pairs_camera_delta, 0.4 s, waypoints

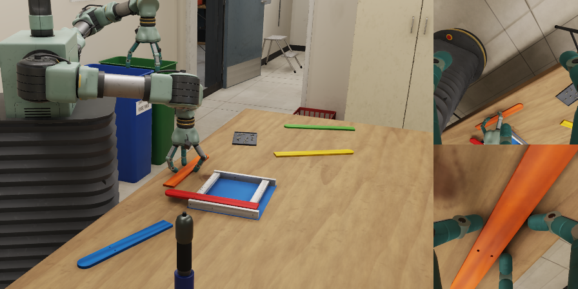R -108 80 1696, -3 94 34, -93 -15 34, 60, tips 0 -38 140, 33 19 140, -33 19 140. L -264 -307 1930, -3 94 34, 46 -29 84, 140, tips 0 78 147, 68 -39 147, -68 -39 147. Base. Camera 1421, 2 -94 -34

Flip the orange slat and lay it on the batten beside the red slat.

R: position x=-1 y=+7 z=+2 grip=-11 thumb thumb_x=+0 thumb_y=+5 thumb_z=-1 index index_x=-4 index_y=-2 index_z=-2 middle middle_x=+6 middle_y=-3 middle_z=-2 | L: position x=+0 y=+0 z=+0 grip=-1 thumb thumb_x=+0 thumb_y=+0 thumb_z=+0 index index_x=+0 index_y=+0 index_z=+0 middle middle_x=+0 middle_y=+0 middle_z=+0 | base forward=+0 left=+0 turn_left=+0.0
